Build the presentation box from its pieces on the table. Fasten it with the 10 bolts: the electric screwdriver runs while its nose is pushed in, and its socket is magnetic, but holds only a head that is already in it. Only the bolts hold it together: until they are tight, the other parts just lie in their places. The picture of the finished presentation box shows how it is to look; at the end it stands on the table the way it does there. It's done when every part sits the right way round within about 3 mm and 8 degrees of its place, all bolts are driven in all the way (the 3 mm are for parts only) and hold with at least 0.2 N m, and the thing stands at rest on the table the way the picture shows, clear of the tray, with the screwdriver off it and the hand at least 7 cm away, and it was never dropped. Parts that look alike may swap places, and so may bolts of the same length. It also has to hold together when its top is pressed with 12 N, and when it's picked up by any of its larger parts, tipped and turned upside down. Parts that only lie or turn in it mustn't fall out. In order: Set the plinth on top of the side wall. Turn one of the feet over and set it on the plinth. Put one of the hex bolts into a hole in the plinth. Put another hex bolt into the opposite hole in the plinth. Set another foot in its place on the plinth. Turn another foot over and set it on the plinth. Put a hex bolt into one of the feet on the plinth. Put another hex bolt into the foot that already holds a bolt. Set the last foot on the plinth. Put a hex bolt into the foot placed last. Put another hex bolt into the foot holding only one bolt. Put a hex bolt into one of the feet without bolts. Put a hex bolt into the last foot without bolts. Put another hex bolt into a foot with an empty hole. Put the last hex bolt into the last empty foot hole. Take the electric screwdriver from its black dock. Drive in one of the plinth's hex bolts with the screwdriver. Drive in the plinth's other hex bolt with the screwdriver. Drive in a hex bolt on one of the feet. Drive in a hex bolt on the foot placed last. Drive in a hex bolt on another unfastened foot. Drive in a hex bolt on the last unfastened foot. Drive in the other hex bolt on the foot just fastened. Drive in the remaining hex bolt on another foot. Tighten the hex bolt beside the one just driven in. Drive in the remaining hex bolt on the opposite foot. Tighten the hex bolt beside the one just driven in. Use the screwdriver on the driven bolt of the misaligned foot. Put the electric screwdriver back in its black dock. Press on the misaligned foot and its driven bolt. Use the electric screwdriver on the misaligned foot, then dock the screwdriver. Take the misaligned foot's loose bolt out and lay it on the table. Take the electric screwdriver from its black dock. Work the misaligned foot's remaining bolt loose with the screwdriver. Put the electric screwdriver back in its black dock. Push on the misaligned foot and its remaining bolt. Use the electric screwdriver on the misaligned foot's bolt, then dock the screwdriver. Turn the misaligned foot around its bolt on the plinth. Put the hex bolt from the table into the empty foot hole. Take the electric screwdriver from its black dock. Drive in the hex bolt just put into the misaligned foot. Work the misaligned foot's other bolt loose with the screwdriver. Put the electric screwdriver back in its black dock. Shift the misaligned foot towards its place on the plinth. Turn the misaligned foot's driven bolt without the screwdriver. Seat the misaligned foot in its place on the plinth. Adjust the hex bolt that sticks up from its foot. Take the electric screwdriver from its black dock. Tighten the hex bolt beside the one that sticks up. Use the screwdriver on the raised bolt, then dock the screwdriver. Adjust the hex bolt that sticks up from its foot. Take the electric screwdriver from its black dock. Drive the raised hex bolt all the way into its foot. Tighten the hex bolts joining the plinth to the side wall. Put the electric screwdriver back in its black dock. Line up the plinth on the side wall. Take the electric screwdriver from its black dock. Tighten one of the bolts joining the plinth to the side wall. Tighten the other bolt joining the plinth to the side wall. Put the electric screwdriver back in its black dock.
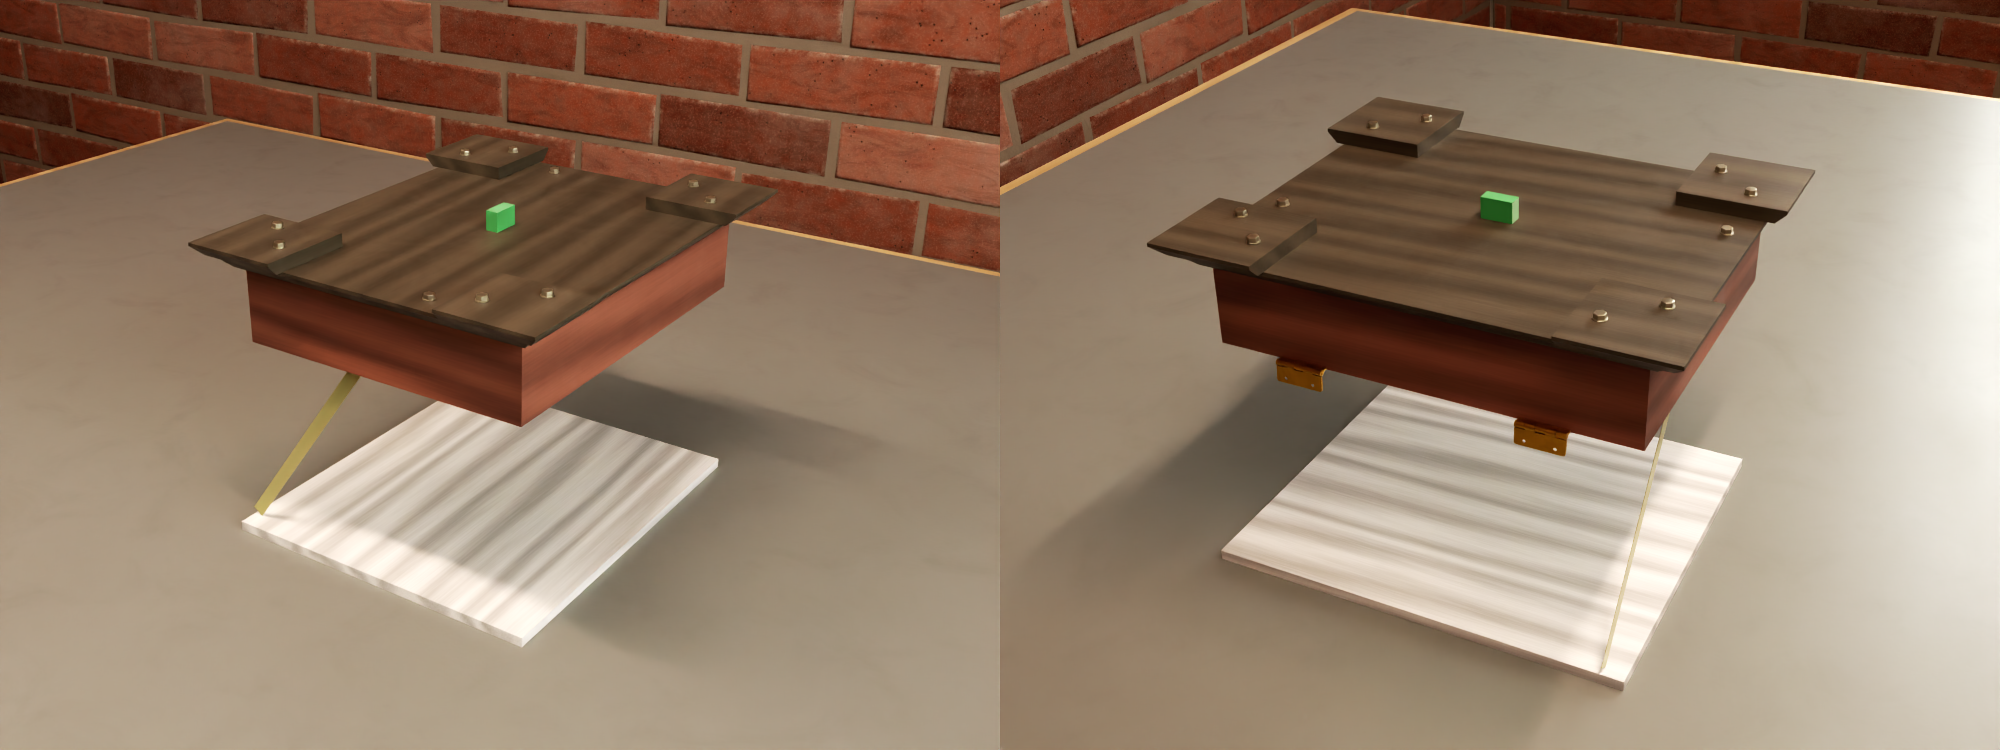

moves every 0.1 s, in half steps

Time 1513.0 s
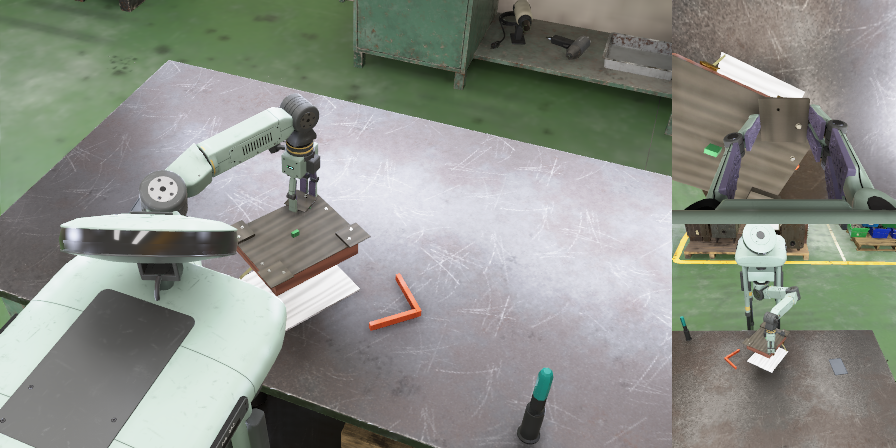C544 R473807598497600498549503587058e408756539

hold
R500500500498500500517
hold
hold
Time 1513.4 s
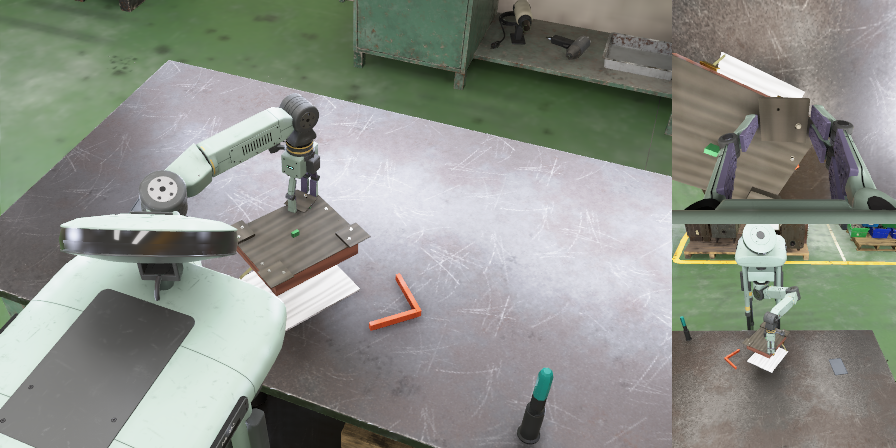C544 R473806598497600498549503587071e408756539

hold
hold
hold
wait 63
R500498500
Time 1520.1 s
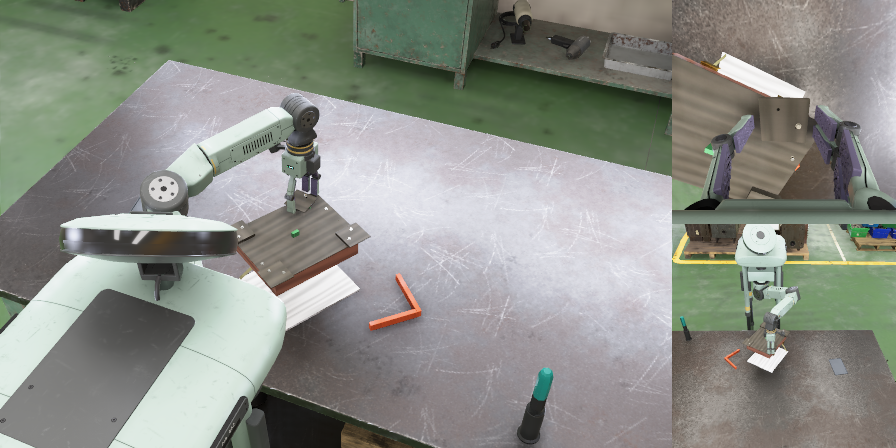C544 R473807598497600497549504587075e408756539

R500492500
R500484500
R500474500500502500500
R500466502500510500500
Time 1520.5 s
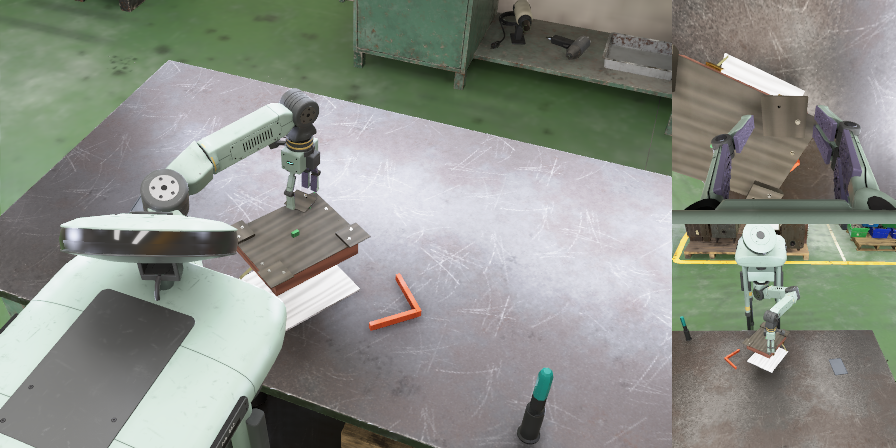C544 R473804598497600497549504587076e409754539

R500468502500526500500
R499478504500548498460
R497488507500574498460
R497494507500594498460
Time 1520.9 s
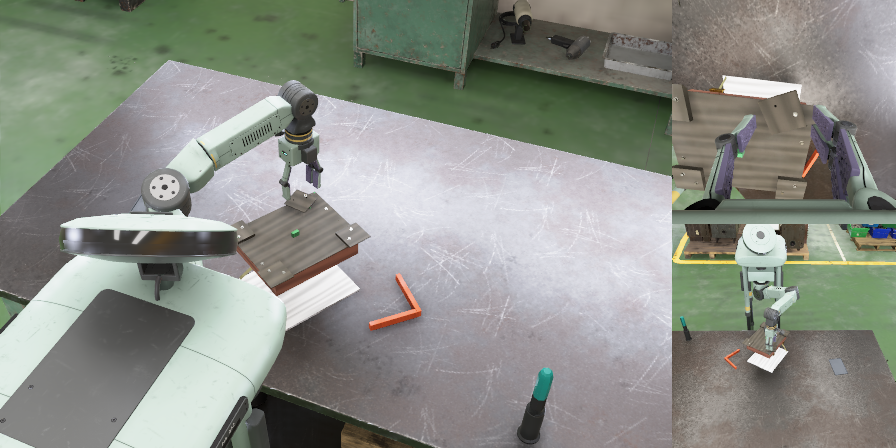C544 R473798599497600498580503560066e410754539

R497498507500606498460
R497498509500608498460
R497500509502606498460
R497498509502608498460
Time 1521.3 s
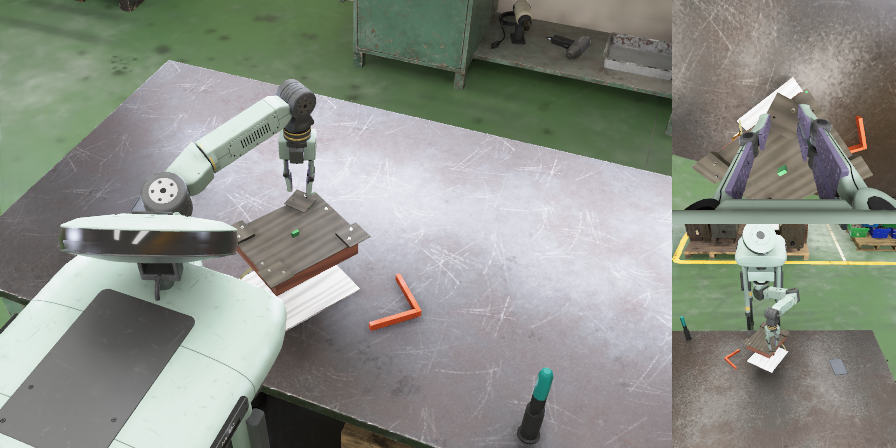C544 R472798601499600500599501488030e409758540

R497498507502606500466
R497500509502606502500
R497500509502606502500
R497498509502608502500
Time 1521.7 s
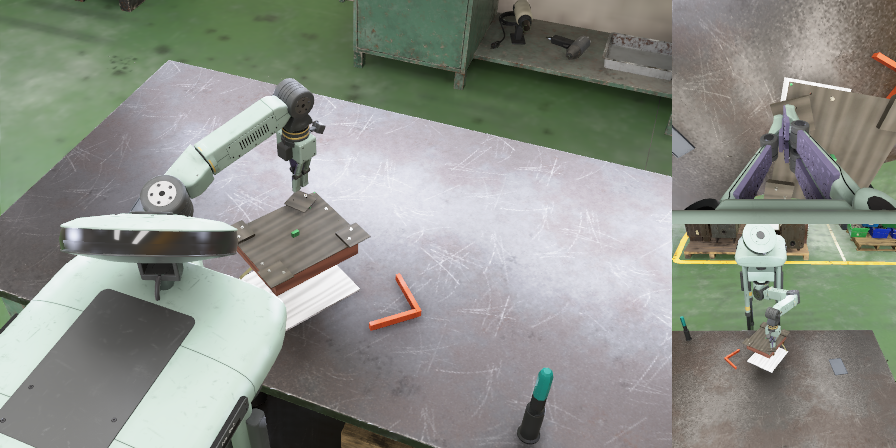C544 R472798602500600503564502423000e408760541

R497498509502608502500
R497500509502608502500
R497502507500606502500
R497504507498608502500e502498502
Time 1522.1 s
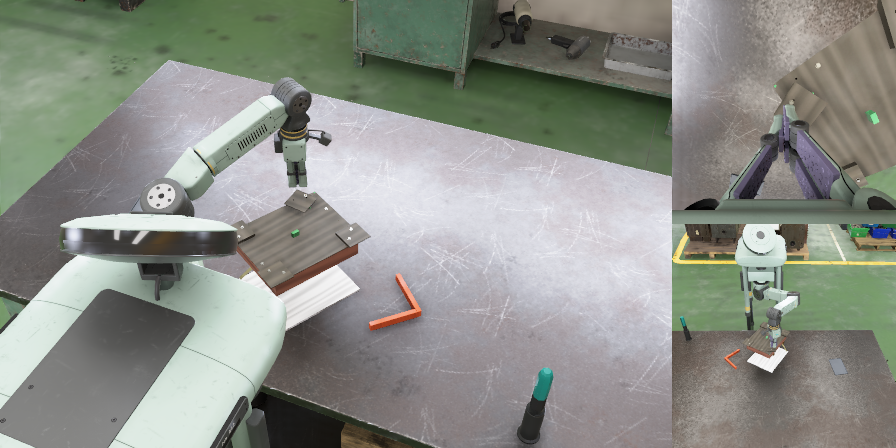C544 R471798604501600503493503400000e408763542

R497504509498610502500
R497502509498608502500
R497504507498610502500
R499502506500606502500
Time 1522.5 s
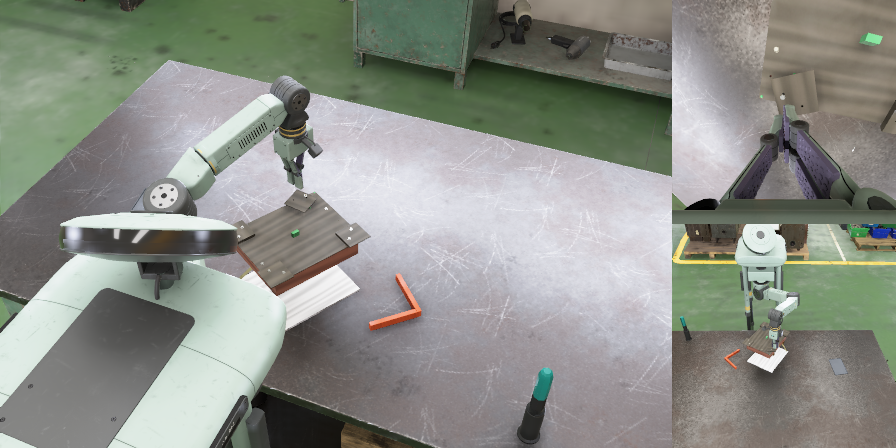C544 R470799605502600501426502433000e409764543

R499502506500608500500e506490499
R497502509498608500500
R495502509498608500500
R499504506500604500500
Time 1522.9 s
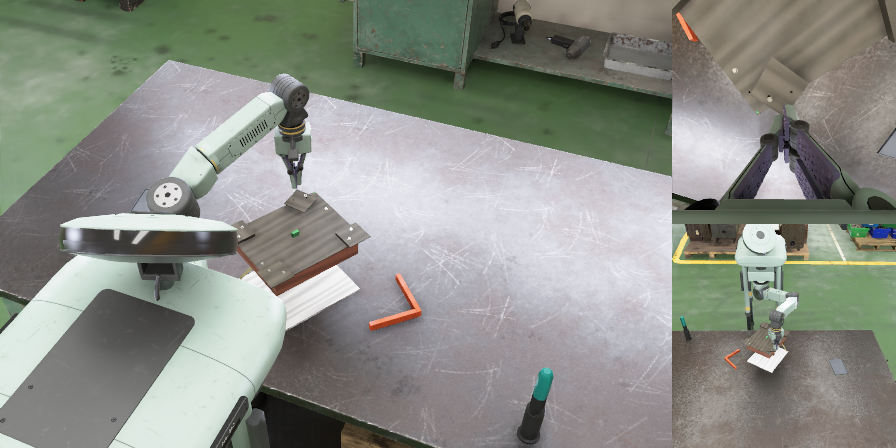C544 R470799607502600499400502504000e411764543

R499506506500594498500
R499508504500576498500
R499512504500548500500
R498516502500526500500
